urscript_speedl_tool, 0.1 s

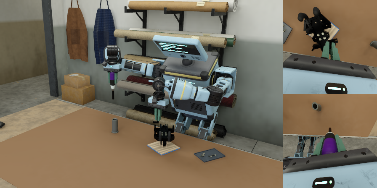R -186 511 1812, 0 100 -2, -95 0 31, 34. L 106 640 1491, 0 100 0, -84 0 54, 6. Base. Camera 822, 0 31 95, 100 -2 0

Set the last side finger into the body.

speedl(in_tool([0.000, 0.000, 0.000, 0.00, 0.00, 0.00]), a=5) # right
rq_move(254) # right
speedl(in_tool([0.000, 0.000, 0.000, 0.00, 0.00, 0.00]), a=5) # left
rq_move(254) # left
set_base([0.003, 0.123, 0.00])
